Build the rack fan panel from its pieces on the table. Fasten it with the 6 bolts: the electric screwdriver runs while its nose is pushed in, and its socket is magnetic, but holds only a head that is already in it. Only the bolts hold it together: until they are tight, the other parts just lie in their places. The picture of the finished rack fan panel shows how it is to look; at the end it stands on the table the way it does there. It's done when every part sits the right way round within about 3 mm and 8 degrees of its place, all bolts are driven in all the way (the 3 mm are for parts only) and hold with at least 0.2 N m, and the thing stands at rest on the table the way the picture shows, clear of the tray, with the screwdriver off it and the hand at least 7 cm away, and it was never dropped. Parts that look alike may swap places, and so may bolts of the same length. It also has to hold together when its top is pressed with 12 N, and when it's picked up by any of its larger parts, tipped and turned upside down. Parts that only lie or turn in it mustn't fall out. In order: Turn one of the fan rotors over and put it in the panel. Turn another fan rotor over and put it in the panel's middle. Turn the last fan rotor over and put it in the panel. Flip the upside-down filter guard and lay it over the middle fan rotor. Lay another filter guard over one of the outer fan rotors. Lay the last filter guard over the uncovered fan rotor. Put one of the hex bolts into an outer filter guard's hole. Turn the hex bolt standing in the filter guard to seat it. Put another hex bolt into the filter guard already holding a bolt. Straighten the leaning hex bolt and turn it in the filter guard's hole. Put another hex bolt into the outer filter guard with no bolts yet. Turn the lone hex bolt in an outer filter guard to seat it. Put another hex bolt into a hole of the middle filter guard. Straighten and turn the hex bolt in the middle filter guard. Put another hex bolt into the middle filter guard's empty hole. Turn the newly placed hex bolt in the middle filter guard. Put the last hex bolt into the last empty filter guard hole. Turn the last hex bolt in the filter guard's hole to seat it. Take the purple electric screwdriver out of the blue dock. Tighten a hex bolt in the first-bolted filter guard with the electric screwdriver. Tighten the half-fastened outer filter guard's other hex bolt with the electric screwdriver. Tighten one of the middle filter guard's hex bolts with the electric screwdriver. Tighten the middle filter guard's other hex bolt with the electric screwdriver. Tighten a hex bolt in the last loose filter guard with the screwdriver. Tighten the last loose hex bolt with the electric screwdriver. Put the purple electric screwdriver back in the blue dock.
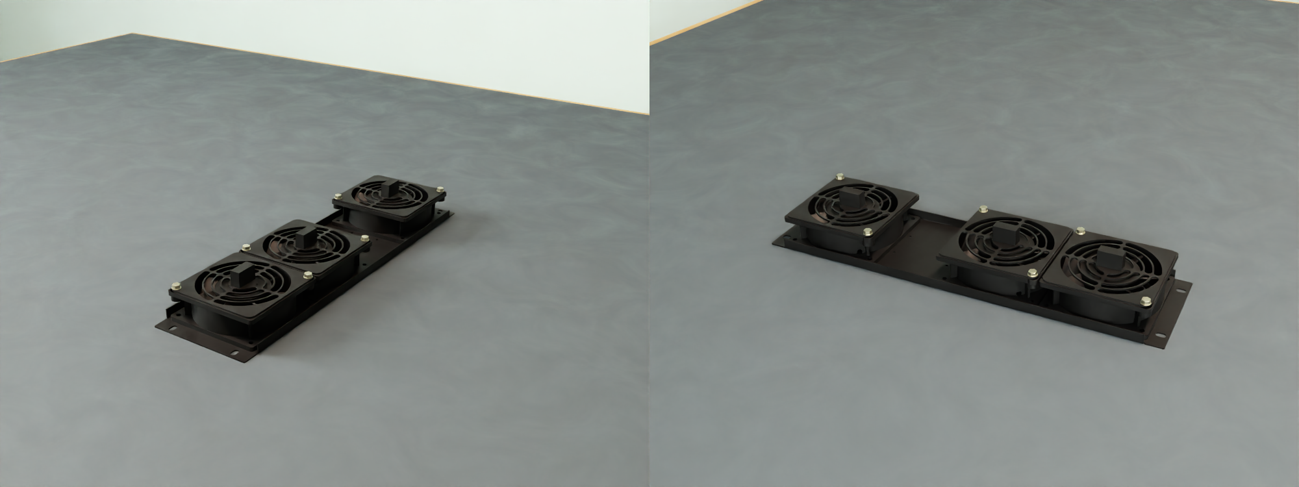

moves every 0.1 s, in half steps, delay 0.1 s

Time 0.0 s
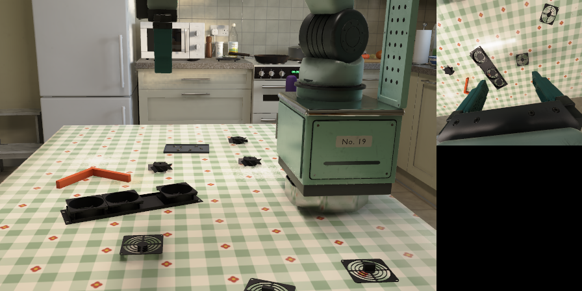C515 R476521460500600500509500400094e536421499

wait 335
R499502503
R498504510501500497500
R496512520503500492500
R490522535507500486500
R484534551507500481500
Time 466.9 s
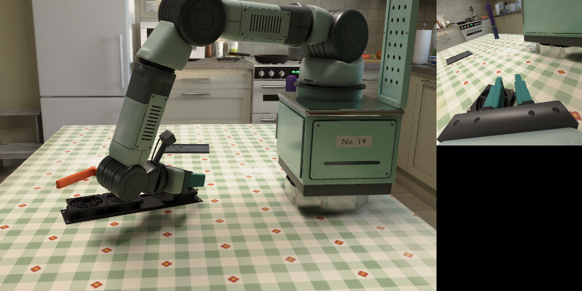C515 R490587502558528577580500440026e489497469

hold
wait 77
R500498500
R500496500497500503503
R503496501494502511500
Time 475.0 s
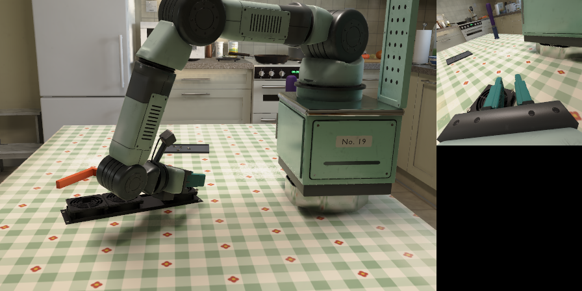C515 R490587502557529577580500440027e489496469

R503498501491504519497
R503500503486506526500
R503504503480508533500
R504506500479510536500
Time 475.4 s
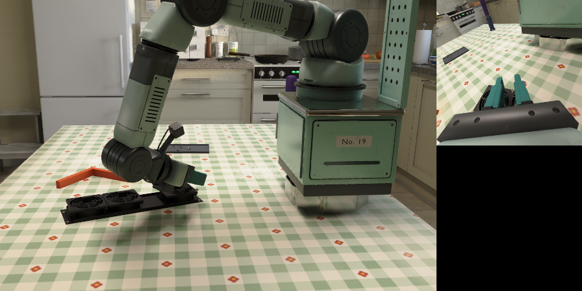C515 R491587503554543572577508437024e489489470

R504506500477510537500
R504504500476512538500
R503504501474514539500
R502504499474516539500
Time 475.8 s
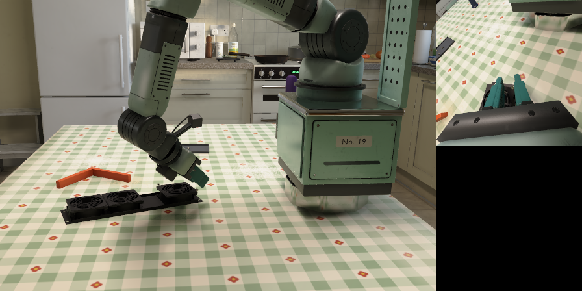C515 R492588503543571556567517428024e493470475

R502504499473516537500
R502504499474516534500
R502502499473518532500
R501502497471520533500
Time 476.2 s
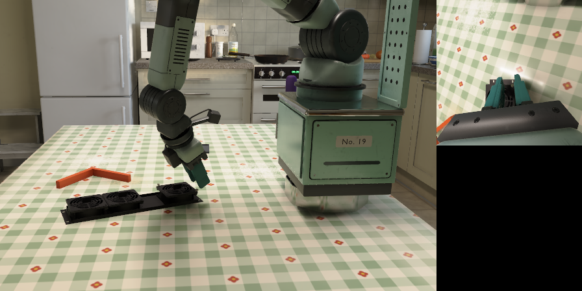C515 R492589503528589536553518417024e497458482

R501502497470520531500
R501502497470518530500
R501500497471518527500
R501498497473518523500
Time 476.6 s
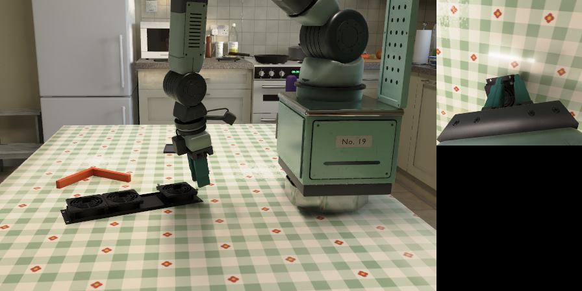C515 R492590502512598516539510408024e497452489

R502498499478514519500
R500500500484510514500
R500500500491506509500
R500500500
